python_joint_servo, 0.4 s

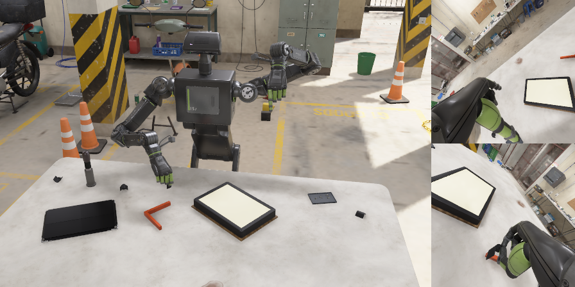R joints 37 36 -43 113 47 -71 11, 468 -90 103, 4 6 -100, 74 67 7, 0, tips 18 41 105, 19 54 107, 6 45 63, -10 43 56, -22 42 51. L joints 19 117 21 115 114 -81 32, 343 348 473, 0 0 -100, -100 0 0, 72, tips 15 12 123, 16 -105 124, 6 -43 75, -10 -40 66, -21 -39 60. Torso joints 402. Base. Camera 1965 410 1147, -87 -16 -47, -18 98 -1
right.servo_j([0.646, 0.624, -0.759, 1.970, 0.826, -1.233, 0.184])
right.gripper.move(0.000)
right.move_thumb(0.018, 0.041, 0.105)
right.move_index(0.019, 0.054, 0.107)
right.move_middle(0.006, 0.045, 0.063)
right.move_ring(-0.010, 0.043, 0.056)
right.move_little(-0.022, 0.042, 0.051)
left.servo_j([0.334, 2.035, 0.368, 2.004, 1.983, -1.410, 0.556])
left.gripper.move(0.072)
left.move_thumb(0.015, 0.012, 0.123)
left.move_index(0.016, -0.105, 0.124)
left.move_middle(0.006, -0.043, 0.075)
left.move_ring(-0.010, -0.040, 0.066)
left.move_little(-0.021, -0.039, 0.060)
torso.move(0.402)
base.move(0.000, 0.000, 0.000)

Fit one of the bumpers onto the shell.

right.servo_j([0.769, 0.350, -0.839, 1.760, 0.626, -1.277, 0.313])
right.move_thumb(0.019, 0.045, 0.103)
right.move_index(0.020, 0.050, 0.105)
right.move_middle(0.006, 0.044, 0.063)
left.servo_j([0.335, 2.034, 0.368, 2.003, 1.983, -1.410, 0.555])
left.move_index(0.015, -0.105, 0.124)
left.move_middle(0.006, -0.044, 0.075)
left.move_ring(-0.010, -0.040, 0.067)
left.move_little(-0.022, -0.039, 0.060)
